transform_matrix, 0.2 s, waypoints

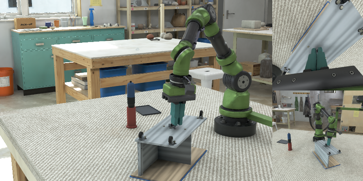R 403 161 156, 2 -10 -100, 100 -9 3, 6. Camera 1087 1149 540, -46 -85 -23, -88 48 -2
matrix: 0.095 0.995 0.023 0.403 0.991 -0.092 -0.096 0.161 -0.093 0.032 -0.995 0.156; gripper: 0.006

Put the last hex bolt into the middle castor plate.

matrix: 0.093 0.995 0.023 0.403 0.991 -0.091 -0.095 0.161 -0.093 0.032 -0.995 0.151; gripper: 0.000
